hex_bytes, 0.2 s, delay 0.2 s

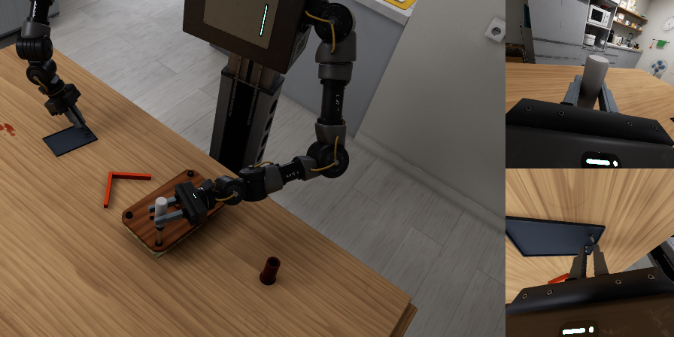R -383 1210 1224, 51 85 -14, 35 -6 93, 14. L -72 1046 759, -88 4 -48, -48 1 88, 30. Base. Camera 1250, 13 73 67, 99 -17 0

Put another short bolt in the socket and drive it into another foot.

80D81580E8078317D3E077F97FF802800800800FFF800800800
